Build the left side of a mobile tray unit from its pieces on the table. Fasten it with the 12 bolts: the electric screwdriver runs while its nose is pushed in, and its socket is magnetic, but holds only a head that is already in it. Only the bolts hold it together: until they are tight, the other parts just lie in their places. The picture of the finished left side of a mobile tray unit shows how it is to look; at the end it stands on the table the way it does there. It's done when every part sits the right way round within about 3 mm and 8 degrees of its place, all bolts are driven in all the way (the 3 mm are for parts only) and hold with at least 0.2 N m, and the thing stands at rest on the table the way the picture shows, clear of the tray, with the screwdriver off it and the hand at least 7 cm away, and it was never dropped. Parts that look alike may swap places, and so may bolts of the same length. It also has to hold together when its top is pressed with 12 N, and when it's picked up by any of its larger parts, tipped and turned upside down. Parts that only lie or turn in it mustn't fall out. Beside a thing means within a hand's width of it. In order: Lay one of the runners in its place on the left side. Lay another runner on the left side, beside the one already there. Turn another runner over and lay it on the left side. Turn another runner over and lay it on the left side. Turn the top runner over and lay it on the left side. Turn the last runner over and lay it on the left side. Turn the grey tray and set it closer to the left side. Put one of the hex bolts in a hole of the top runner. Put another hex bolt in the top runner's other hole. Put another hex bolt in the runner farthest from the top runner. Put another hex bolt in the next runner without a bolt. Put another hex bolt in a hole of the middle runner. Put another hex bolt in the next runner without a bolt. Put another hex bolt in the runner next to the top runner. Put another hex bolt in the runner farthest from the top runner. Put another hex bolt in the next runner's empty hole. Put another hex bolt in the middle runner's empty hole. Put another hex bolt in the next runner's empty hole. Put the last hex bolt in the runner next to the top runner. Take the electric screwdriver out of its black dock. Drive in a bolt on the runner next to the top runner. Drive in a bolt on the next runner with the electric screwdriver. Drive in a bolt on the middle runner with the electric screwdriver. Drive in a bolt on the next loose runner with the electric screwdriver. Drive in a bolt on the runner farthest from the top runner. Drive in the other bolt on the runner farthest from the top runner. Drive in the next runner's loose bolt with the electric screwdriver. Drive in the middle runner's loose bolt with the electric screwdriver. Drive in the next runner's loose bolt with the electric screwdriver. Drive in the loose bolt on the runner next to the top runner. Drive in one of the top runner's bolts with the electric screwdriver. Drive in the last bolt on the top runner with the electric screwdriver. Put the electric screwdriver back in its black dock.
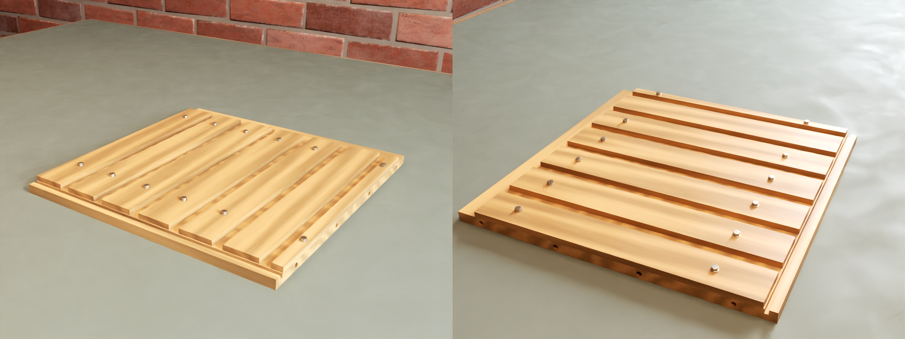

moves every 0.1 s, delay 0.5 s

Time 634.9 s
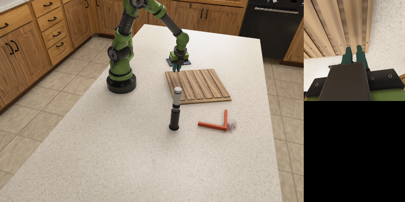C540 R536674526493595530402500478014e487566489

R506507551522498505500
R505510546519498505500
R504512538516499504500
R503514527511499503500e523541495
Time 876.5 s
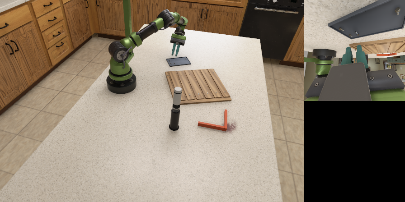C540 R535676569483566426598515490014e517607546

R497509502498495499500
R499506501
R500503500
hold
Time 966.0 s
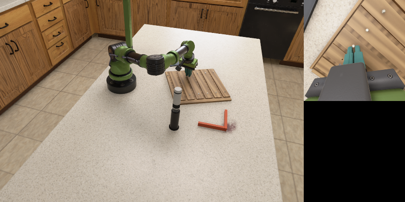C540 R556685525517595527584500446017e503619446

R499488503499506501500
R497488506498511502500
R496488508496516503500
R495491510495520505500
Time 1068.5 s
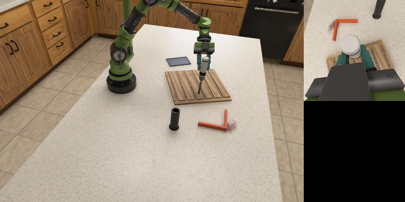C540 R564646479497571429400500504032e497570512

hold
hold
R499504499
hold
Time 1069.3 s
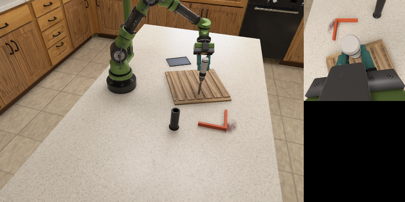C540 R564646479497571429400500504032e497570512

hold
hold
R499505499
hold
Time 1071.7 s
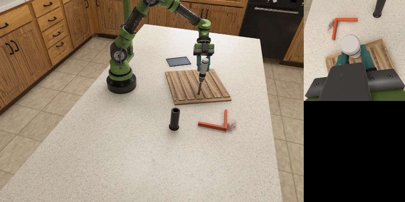C540 R564647479497571429400500504032e497570512

hold
hold
hold
hold
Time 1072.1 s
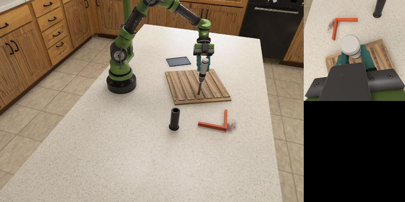C540 R564647479497571429400500504032e497570512

hold
hold
hold
hold
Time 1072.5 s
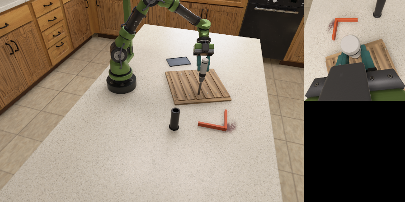C540 R564647479497571429400500504032e497570512

hold
hold
hold
hold
hold
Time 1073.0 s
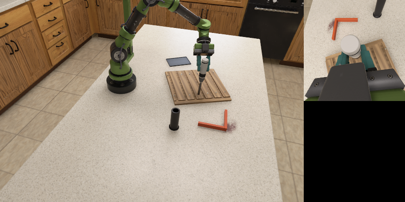C540 R564647479497571429400500504032e497570512

hold
hold
hold
hold
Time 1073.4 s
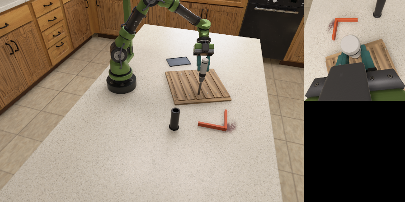C540 R564647479497571429400500504032e497570512

hold
hold
hold
hold
hold
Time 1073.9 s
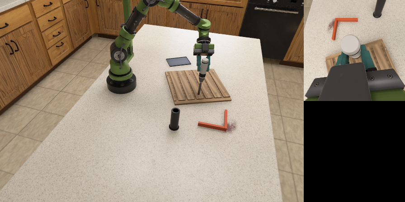C540 R564647479497571429400500504032e497570512

hold
hold
hold
hold
hold
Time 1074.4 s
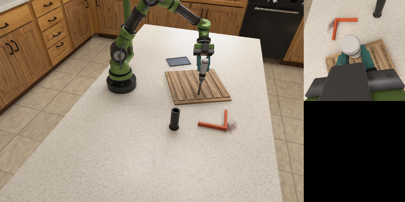C540 R564647479497571429400500504032e497570512

hold
hold
hold
hold
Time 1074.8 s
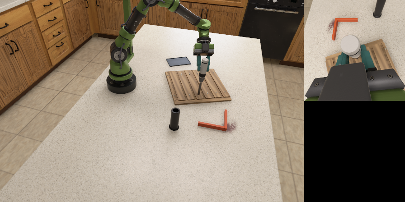C540 R564647479497571429400500504032e497570512

hold
hold
hold
hold
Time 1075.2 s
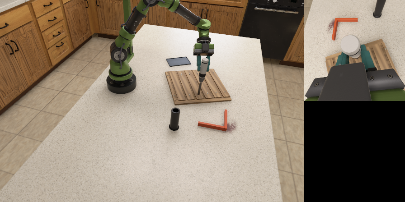C540 R564647479497571429400500504032e497570512

hold
hold
hold
hold
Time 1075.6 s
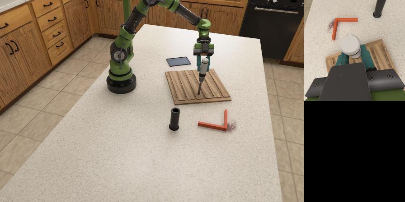C540 R564647479497571429400500504032e497570512

hold
hold
hold
hold
hold
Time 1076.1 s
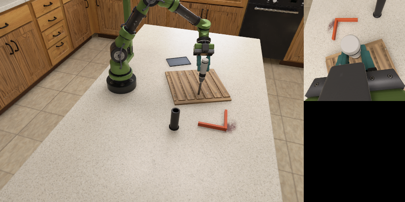C540 R564647479497571429400500504032e497570512

hold
hold
hold
hold
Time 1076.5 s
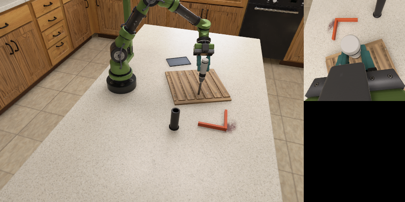C540 R564647479497571429400500504032e497570512

hold
hold
hold
hold
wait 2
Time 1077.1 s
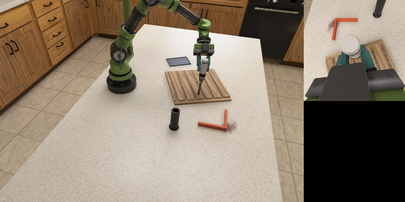C540 R564647479497571429400500504032e497570512

hold
hold
hold
hold
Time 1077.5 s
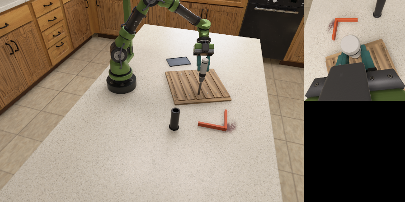C540 R564647479497571429400500504032e497570512

hold
hold
hold
hold
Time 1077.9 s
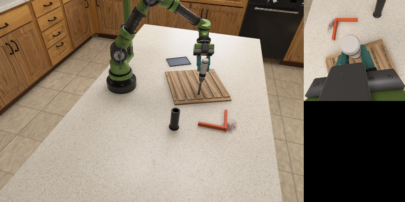C540 R564647479497571429400500504032e497570512

hold
hold
R499502500500499500500
R499499500500497500500
R500497500501497500500
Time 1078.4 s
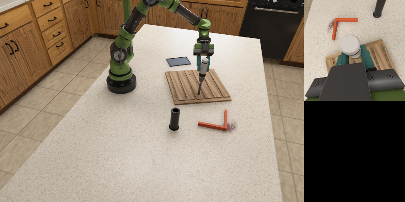C540 R564647479497571429400500504032e497570512

R500496500501498500500
R500495501
R500493501500499500500
R501493501
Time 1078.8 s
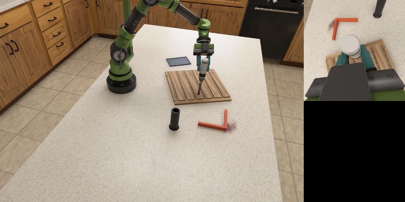C540 R564647479499570429400500502032e496569512

R503494500
R510494500500501500500
R518495501500502500500
R523496502500503500500
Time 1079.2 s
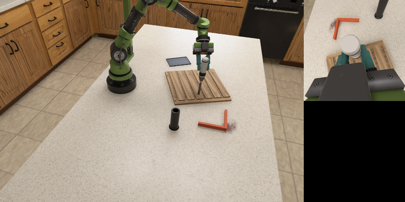C540 R564645479500571429400500500032e495568512

R523498502
R518501502500501499500
R512502501
R506501501
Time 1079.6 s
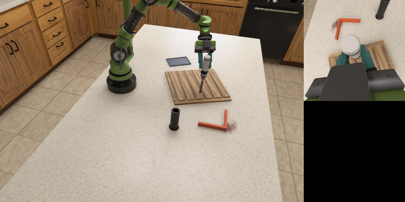C540 R568643479499571430400500501032e498570512

R502500500499500500500
hold
hold
hold
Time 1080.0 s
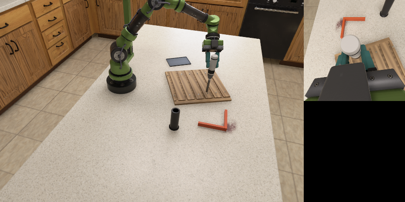C540 R576643480498571430400500503032e504575513

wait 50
R499501500
R499502500
R499503500
R500503500
hold
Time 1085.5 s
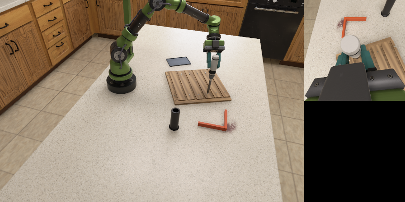C540 R576643480498571429400501503032e505575514

R500501501
R500500501
R500501502
R500501501
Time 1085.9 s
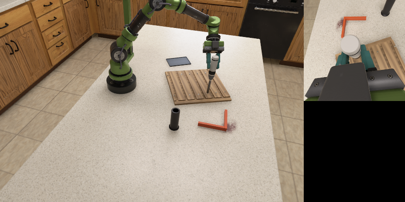C540 R576645480498571429400501503032e505575514

R500502501
R499504500
R499505500
R500506500
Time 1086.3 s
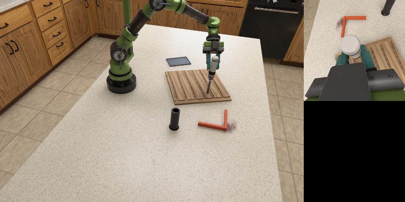C540 R576645480498571429400501503032e505576514

R500506500
R500506500
hold
hold
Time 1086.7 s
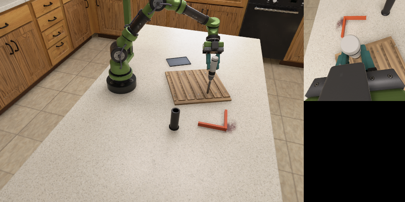C540 R576646480498571429400501503032e505576514

hold
hold
hold
R499505500
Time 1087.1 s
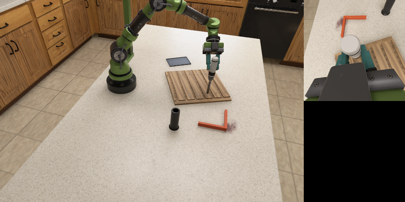C540 R576646480498570429400500503032e506576514

hold
R500505499
hold
R500505500
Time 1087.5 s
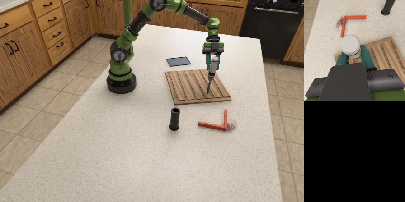C540 R576646480498570429400500503032e506576514

hold
R500505500
hold
R499505500
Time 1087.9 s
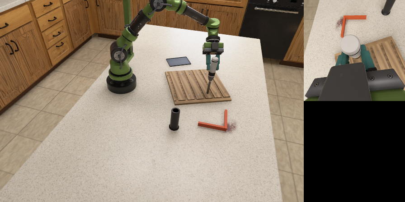C540 R576647480498571429400500503032e506576514

R499506500
hold
hold
hold
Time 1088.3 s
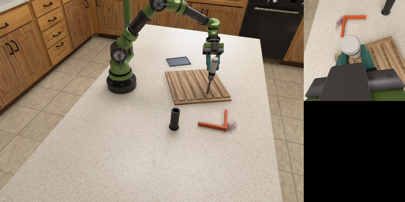C540 R576647480498570429400500503032e506576514

hold
hold
R499506500
hold
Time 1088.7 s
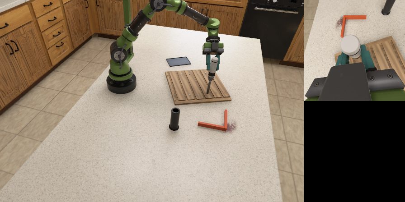C540 R576647480498570429400500503032e506576514

hold
hold
hold
hold
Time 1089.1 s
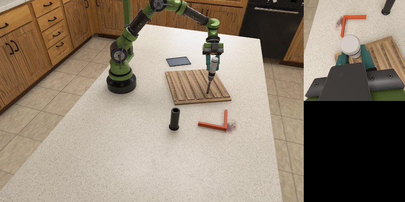C540 R576647480498570429400500503032e506576514

hold
hold
hold
hold
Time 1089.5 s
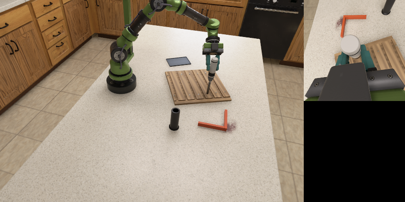C540 R576647480498570429400501503032e506576514

hold
hold
R499504500501501500500
hold
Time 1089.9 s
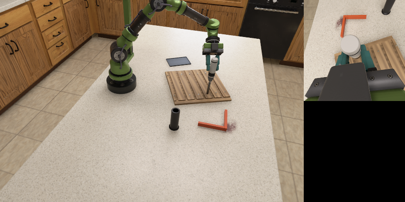C540 R576647480498570429400501503032e506576514

hold
hold
hold
hold
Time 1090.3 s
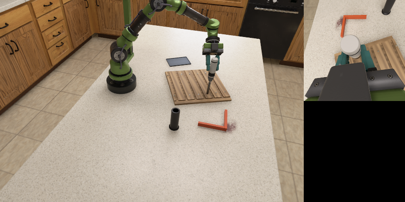C540 R576647480498570429400501503032e506576514

hold
hold
hold
hold
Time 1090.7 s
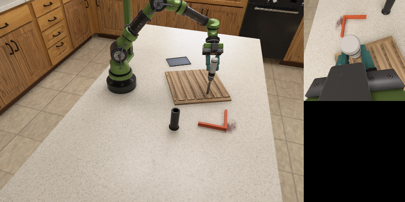C540 R576647480498570429400501503032e506576514

hold
hold
hold
hold
hold
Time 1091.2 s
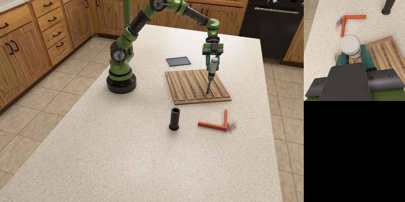C540 R576647480498570429400501504032e506576514

hold
hold
hold
hold
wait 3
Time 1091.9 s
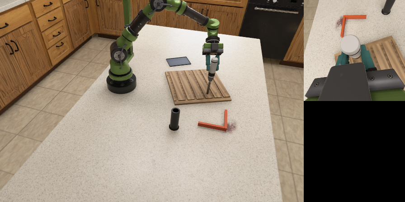C540 R576647480498570429400501504032e506576514

hold
hold
hold
hold
hold
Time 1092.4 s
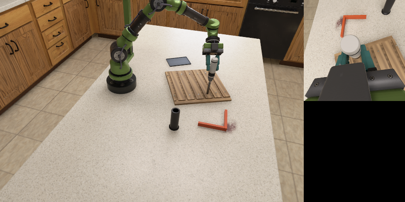C540 R576647480498570429400501504032e506576514

hold
hold
hold
hold
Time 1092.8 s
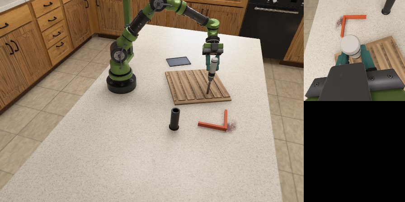C540 R576647480498570429400501504032e506576514

hold
hold
hold
hold
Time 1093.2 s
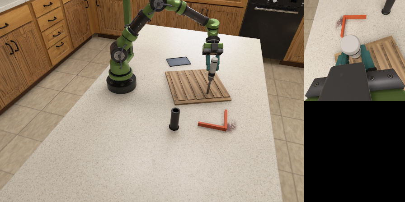C540 R576647480498570429400501504032e506576514

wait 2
R500501500501499500500
R500498500501497500500
R500497500501497500500
R500496500501498500500
R500494500
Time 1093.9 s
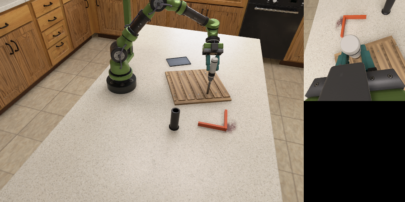C540 R576647480498570429400501504032e506576514

R501492501
R502494501
R505495500
R513494501499501500500
